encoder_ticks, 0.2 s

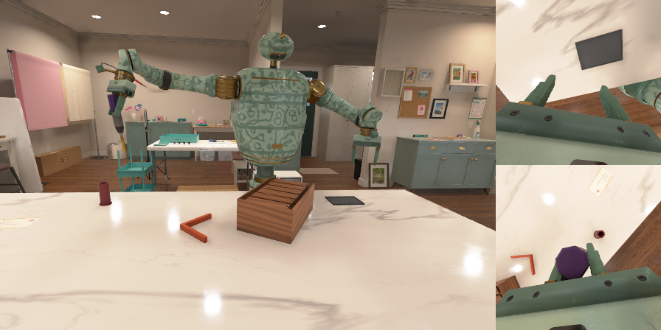R joints 86 122 -73 101 114 -97 61, 213 -707 384, 20 -29 -94, -79 -62 2, 30. L joints 32 60 -35 118 106 -122 44, 379 329 187, -1 -1 -100, -64 -77 1, 80. Torso joints 387. Base. Camera 1278 -523 417, -93 30 -23, 31 95 2
3023,3432,1212,3193,3343,945,2745,30,2408,2729,1649,3393,3258,660,2551,80,387,0,0,2048

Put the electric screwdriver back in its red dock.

3055,3459,1119,3177,3235,1046,2761,0,2408,2729,1649,3393,3258,661,2550,80,387,0,0,2048
